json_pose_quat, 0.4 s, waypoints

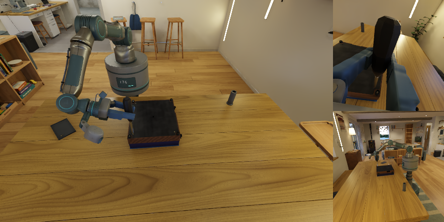R 726 119 999, 0 96 -30, 100 -1 -3, 31. Base. Camera 1224 226 1467, -74 7 -67, 7 100 2
{"arm": {"position": [0.726, 0.119, 0.999], "rotation": [0.427, -0.578, -0.560, -0.412], "gripper": 0.031}, "base": [0.000, 0.000, 0.000]}

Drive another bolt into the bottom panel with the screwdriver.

{"arm": {"position": [0.726, 0.119, 0.997], "rotation": [0.427, -0.579, -0.560, -0.411], "gripper": 0.000}}
